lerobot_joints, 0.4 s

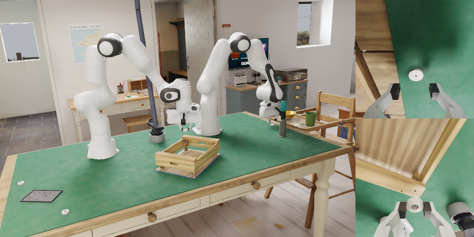R joints 24 13 39 139 -15 32 106, 271 85 137, 0 0 -100, -50 -87 0, 27. L joints -47 25 -24 142 33 18 -101, 170 804 39, 0 0 -100, 0 -100 0, 48. Camera 1746 -580 650, -89 37 -27, 40 91 -6
{"right_j1.pos": 24.4, "right_j2.pos": 13.0, "right_j3.pos": 38.8, "right_j4.pos": 138.7, "right_j5.pos": -15.3, "right_j6.pos": 32.0, "right_j7.pos": 105.5, "right_grip.pos": 34, "left_j1.pos": -46.5, "left_j2.pos": 24.6, "left_j3.pos": -23.8, "left_j4.pos": 142.0, "left_j5.pos": 33.3, "left_j6.pos": 17.9, "left_j7.pos": -100.6, "left_grip.pos": 60}

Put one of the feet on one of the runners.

{"right_j1.pos": 26.5, "right_j2.pos": 16.7, "right_j3.pos": 35.7, "right_j4.pos": 138.7, "right_j5.pos": -20.0, "right_j6.pos": 29.2, "right_j7.pos": 108.6, "right_grip.pos": 0, "left_j1.pos": -46.5, "left_j2.pos": 24.6, "left_j3.pos": -23.8, "left_j4.pos": 142.0, "left_j5.pos": 33.3, "left_j6.pos": 17.9, "left_j7.pos": -100.5, "left_grip.pos": 60}
